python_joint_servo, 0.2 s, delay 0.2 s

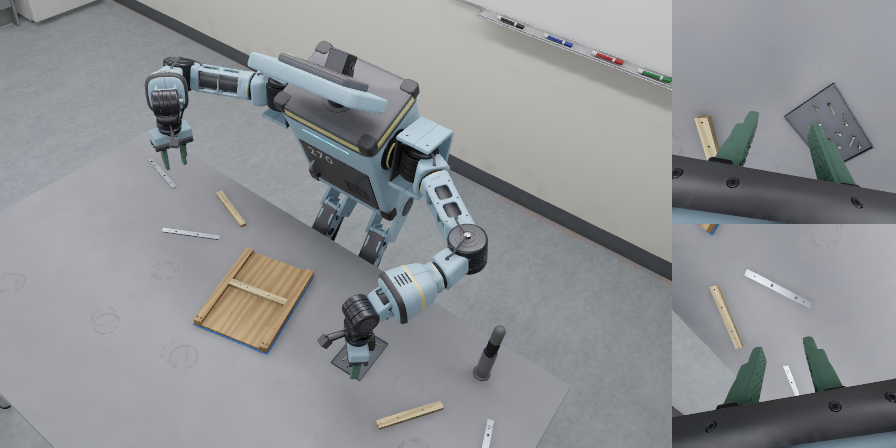R joints 114 67 -70 116 -83 106 -21, 429 -346 1031, -1 1 -100, 94 -34 -1, 42. L joints 117 58 -104 86 -89 76 -19, 542 411 857, 0 0 -100, -73 -69 0, 55. Torso joints 412. Base. Camera 1317 841 2212, -59 -40 -70, -61 79 7
right.servo_j([1.990, 1.177, -1.224, 2.019, -1.441, 1.859, -0.364])
right.gripper.move(0.042)
left.servo_j([2.034, 1.018, -1.821, 1.495, -1.549, 1.330, -0.340])
left.gripper.move(0.055)
torso.move(0.412)
base.move(0.000, 0.000, 0.000)

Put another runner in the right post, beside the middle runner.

right.servo_j([2.006, 1.176, -1.215, 2.018, -1.432, 1.872, -0.360])
left.servo_j([2.073, 1.098, -1.856, 1.314, -1.488, 1.334, -0.470])
left.gripper.move(0.058)
torso.move(0.407)
